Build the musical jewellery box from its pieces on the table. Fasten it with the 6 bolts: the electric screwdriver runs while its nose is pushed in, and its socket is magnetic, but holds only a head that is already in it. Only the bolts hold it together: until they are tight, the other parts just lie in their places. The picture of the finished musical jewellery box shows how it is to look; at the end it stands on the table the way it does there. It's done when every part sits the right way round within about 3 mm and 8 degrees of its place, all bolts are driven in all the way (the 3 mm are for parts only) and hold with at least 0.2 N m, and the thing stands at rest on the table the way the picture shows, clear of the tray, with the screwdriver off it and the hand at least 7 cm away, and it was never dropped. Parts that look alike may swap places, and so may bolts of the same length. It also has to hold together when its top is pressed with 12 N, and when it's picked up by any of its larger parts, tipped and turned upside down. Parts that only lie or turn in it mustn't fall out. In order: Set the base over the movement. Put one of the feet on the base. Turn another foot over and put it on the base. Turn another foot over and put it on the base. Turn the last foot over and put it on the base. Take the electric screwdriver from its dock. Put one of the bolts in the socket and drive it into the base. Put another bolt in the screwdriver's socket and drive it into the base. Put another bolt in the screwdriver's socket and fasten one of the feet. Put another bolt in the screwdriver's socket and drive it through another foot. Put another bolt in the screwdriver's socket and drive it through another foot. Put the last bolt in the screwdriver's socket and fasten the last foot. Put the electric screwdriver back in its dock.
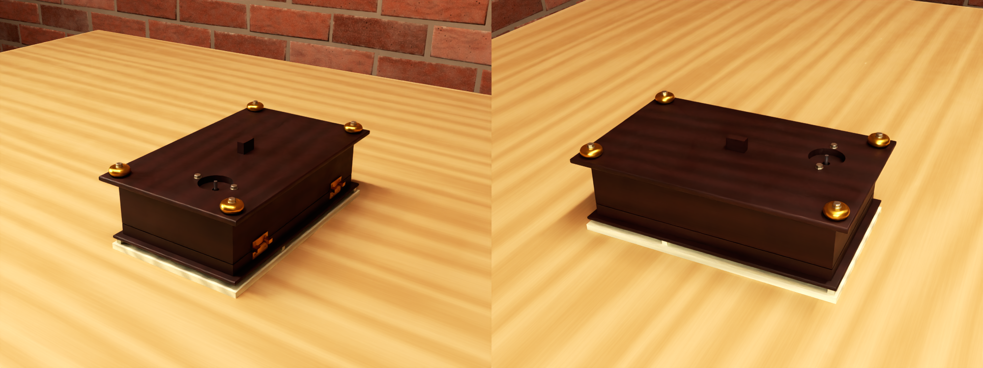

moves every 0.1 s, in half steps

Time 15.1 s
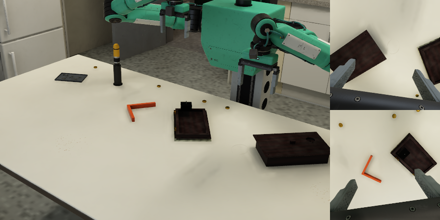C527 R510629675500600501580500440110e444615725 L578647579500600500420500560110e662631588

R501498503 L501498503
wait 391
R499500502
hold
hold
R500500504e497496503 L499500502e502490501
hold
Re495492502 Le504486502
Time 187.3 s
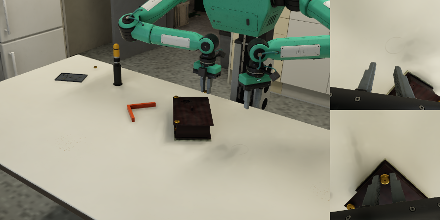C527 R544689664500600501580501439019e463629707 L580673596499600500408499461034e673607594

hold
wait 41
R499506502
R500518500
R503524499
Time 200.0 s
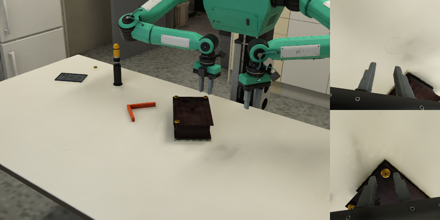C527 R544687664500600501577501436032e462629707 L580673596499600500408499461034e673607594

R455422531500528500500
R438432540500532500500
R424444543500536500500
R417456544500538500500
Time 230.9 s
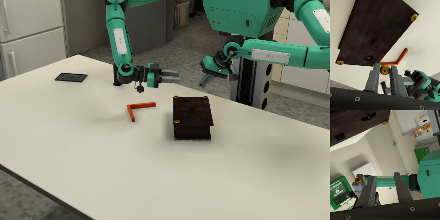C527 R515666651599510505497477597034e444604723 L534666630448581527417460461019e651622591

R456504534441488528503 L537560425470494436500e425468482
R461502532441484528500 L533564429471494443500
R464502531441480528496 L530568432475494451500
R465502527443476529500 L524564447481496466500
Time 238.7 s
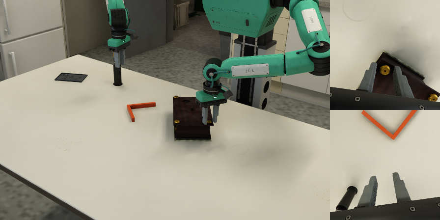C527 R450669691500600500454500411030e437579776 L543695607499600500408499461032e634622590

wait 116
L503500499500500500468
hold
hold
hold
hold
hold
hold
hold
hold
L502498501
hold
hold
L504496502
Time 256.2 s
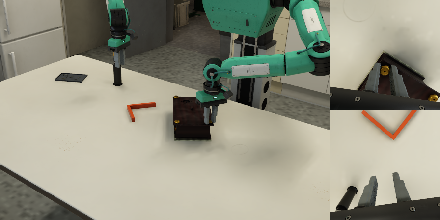C527 R450669691500600500454500411030e437579776 L544695607499600500408499461019e634622590

hold
L502498501500500500514
L502498501500500500513
hold
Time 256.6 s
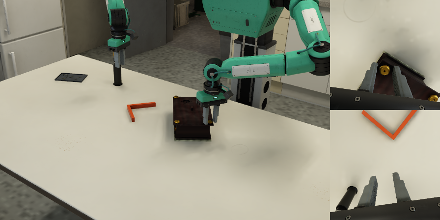C527 R450669691500600500454500411030e437579776 L544695607499600500408500461033e634622590

hold
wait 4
L502496501
L504482502
L503466503
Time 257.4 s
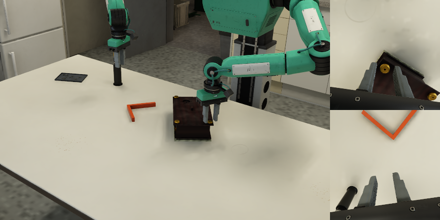C527 R450669691500600500454500411030e437579776 L544693607499600500408499461032e635621590

L496452516500506500500
L487442531500514500500e479474494
L481440551500522500500
L477440566500526500504
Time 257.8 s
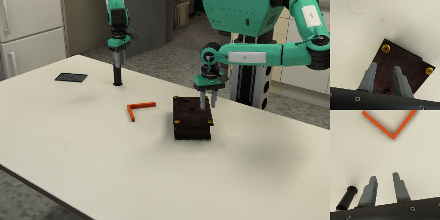C527 R450669691500600500454500411030e437578776 L541681615499600500404499473032e631616589

L472440575500530500500
L467438575500534500505
L466440577500538500500e430474502
L466440577500540500504
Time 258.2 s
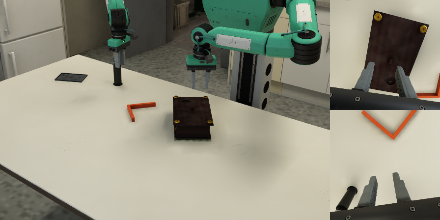C527 R450669691500600500454500411030e437579776 L533668632499600499400499500045e618612589

L468444578500542500500
L472448579500544500505
L473454577500542500500
L471458577502540501500
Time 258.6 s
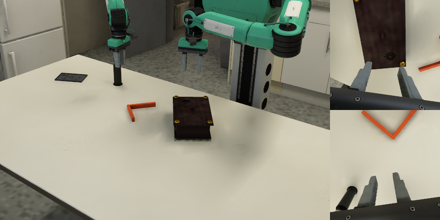C527 R450669691500600500454500411030e437579776 L527657649499600499405499531050e603607592

L470460579503538499500
L470460579500534500500e423474529
Re499496493 L467462581500530500500
L464466583500526500505
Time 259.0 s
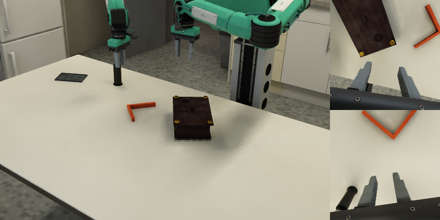C527 R450669691500600500454500411030e437579776 L520650664500600500415500552050e586601599

L469474580500518500500
L478484571502512501497
L483498552
L490512530
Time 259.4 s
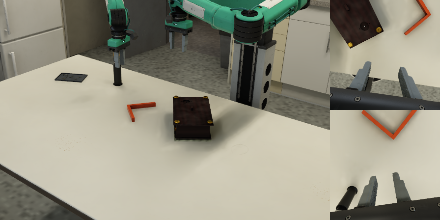C527 R450669691500600500454500411030e437578775 L514647680500600500420500560052e573600607

L497510514
hold
hold
hold
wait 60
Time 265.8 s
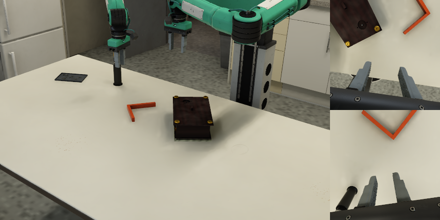C527 R450669691500600500454500411030e437578776 L513648681499600501420499560052e572601609

B500497500
B499490500
B498481500
L498500506 B498472500
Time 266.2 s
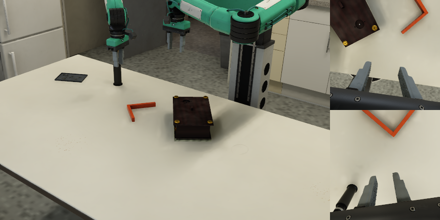C527 R447669693500600501454500411030e434578779 L511648683499600501420499560052e568601612

B498464500
B497457500
B496451500
B496445500
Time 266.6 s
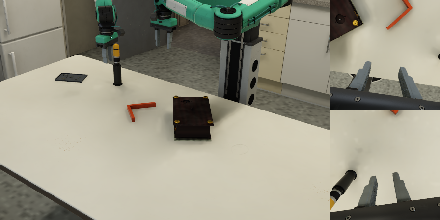C527 R433669705500600500454500411030e420578791 L496648696499600501420499560052e554601624

B495440500
B495437500
B495436500
B495436500
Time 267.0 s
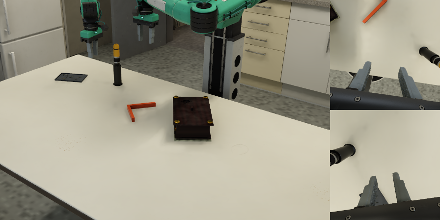C527 R412669724500600500454500411030e400578809 L476648714500600500420499560052e534601642

B495436500
B496438500
B496442500
B496447500
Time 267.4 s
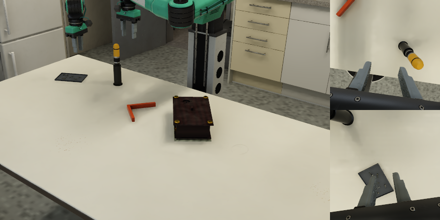C527 R392669742500600500454500411030e380578826 L455648732500600500420499560052e514601659

B496452500
B497459500
B498466500
B498475500
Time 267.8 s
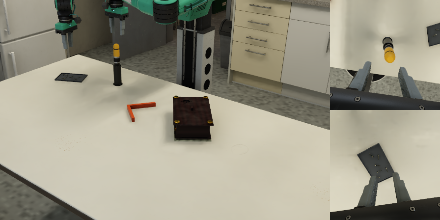C527 R378669754500600500454500411030e366578838 L441648744500600500420499560052e500601671

B499483500
hold
hold
hold
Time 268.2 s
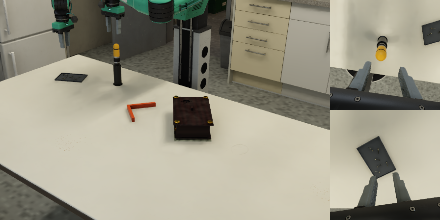C527 R375669756500600500454500411030e362578841 L438648747500600501420499560052e497601674

hold
hold
hold
hold
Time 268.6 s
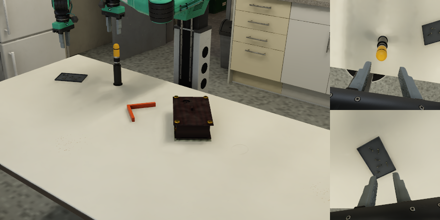C527 R375669756500600500454500411030e363578841 L438648747500600501420499560052e497601674

hold
hold
hold
hold
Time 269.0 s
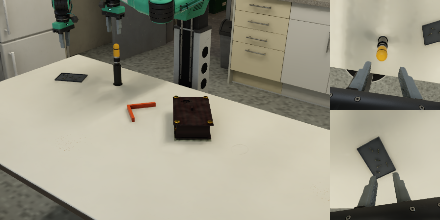C527 R375669756500600500454500411030e363578841 L438648746499600501420499560052e497601674

hold
hold
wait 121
R499510502500498500500 L507498499
R493528506500496500494 L512498496
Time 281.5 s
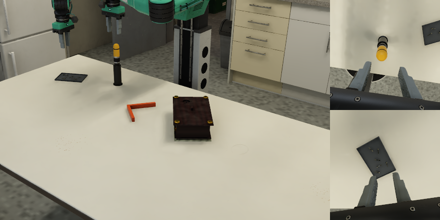C527 R375670756500600500455500411030e362578841 L439648746499600501420499560052e497601674

R484552507500492500500e498532495 L513518495
R475572507500488500490 L510544497
R473586508500484500500 L507550499e508524501
R476592512499480502500e496536477 L503536497
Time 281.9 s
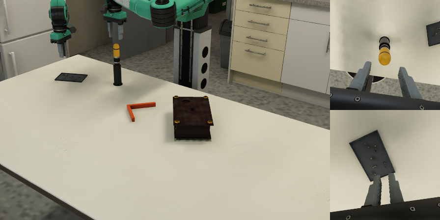C527 R370685758501600501463501407014e362585839 L440655746500600501420499560052e499605673

R481594510499480502500 L504522500e504510502
R484590508500484500500e499544471 L504508500
R490568504499490502500
R499556508499496502503 L504502502
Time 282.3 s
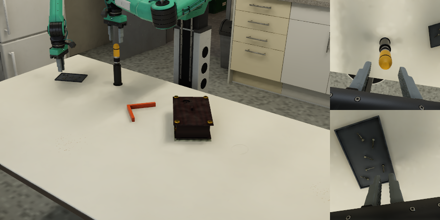C527 R366705760500600501474501403014e361593833 L440659745500600501420499560052e500606673

R501528503
R504508502500500500497
R504498502
hold
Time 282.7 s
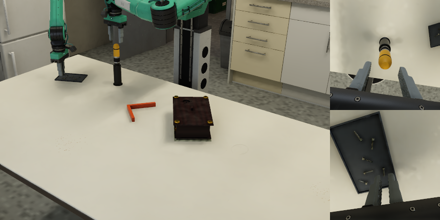C527 R366709760500600501474501403013e361595832 L440658746499600501420499560052e500607674

hold
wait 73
R502498501
R502502501500508500500 L502508501
R503510503500518500500 L504524502
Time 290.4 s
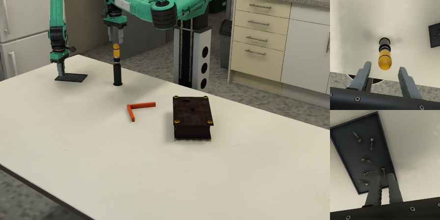C527 R366709760500600501470501405013e362595832 L440660746499600500420499560052e500607674

R503518503499518502500 L504542502
R503522503497514501500 L504554502
R503520503498510499500 L502560501
R502514501500504500500 L504560502
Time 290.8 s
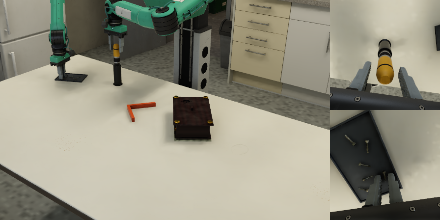C527 R366714761500600500461500408013e362598832 L440672746500600501420499560052e501613675

R503508499 L504548502
L504534500
L503520499
L502514501
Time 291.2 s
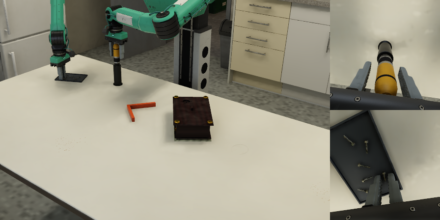C527 R366715761500600500461500408013e362598831 L441679746499600501420499560052e502618676

hold
L502500501
R504500502500500500487 L503498499500500500460
L503498499500500500460
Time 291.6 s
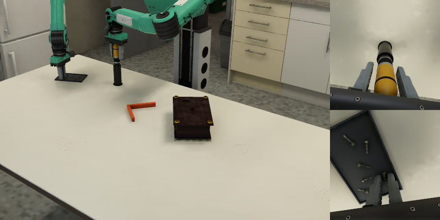C527 R366715761500600500461500408002e362598831 L440680746500600501420499560033e502619676

L502498501500500500460
L502498501500500500490
L502498501499500502490
L502498501499500502490
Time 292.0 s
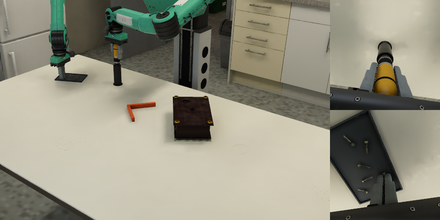C527 R366715761500600500461500408001e362598831 L440680746499600500420499560030e502619676

hold
hold
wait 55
R504490500 L502490501
R506472500499500497500 L500472500e493480495
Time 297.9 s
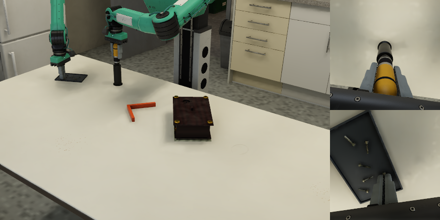C527 R366713761500600500461500408001e362598831 L440679746499600500420499560030e502618676

R516448492499498493500e498476510 L501454498
R533428477497498486500 L502440501
R550424458495498481500 L502434501
R563434446492498477500 L504436502
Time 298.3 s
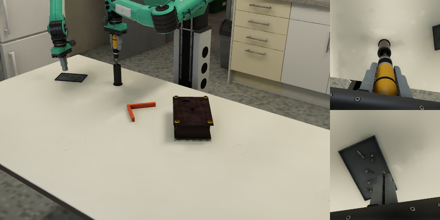C527 R374699754512599497462501407001e361593834 L440666746499600500420499560030e500611674

R572446434492498473500 L504438502
R578458430491498470500e498504458 L504440502
R583466430489498468500 L503440497e495468496
R584470431488498465500 L507440494
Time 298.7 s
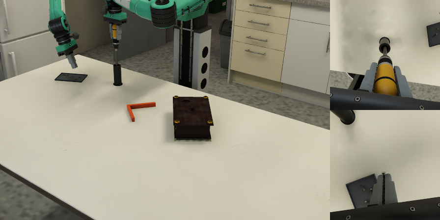C527 R390690739534593490464503407001e361593826 L440653745499600500420499560030e499605673

R584472426487498462500 L512442477500500500500
R587478425486498460500 L522452451
R587478423484498459500 L528452425
R587480423483498456500 L536456411
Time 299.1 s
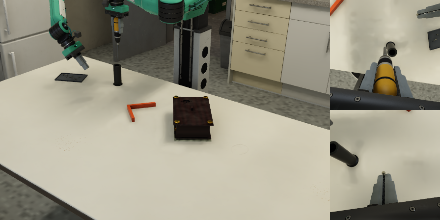C527 R409686722561578482467504406001e362601817 L445643733499600501420499560030e507599667

R587482425483500456500 L540462406
R587484423485500457500 L544470408
R586486423484498459500e531574439 L542474407
R583486424484498461500 L537476405
